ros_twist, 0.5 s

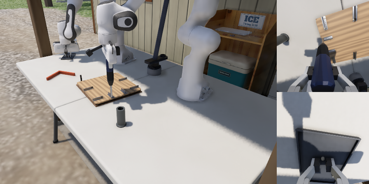R 334 -710 16, 0 0 -100, 89 -45 -1, 12. L 442 134 218, 0 -1 -100, -37 -93 0, 33. Camera 945 966 587, -56 -67 -48, -77 64 0

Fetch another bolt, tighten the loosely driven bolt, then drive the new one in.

right_twist: {linear: {x: -0.005, y: -0.010, z: -0.003}, angular: {x: 0.00, y: 0.00, z: 0.08}}
right_gripper: {position: 0.012}
left_twist: {linear: {x: 0.000, y: 0.000, z: 0.000}, angular: {x: 0.00, y: 0.00, z: 0.00}}
left_gripper: {position: 0.000}
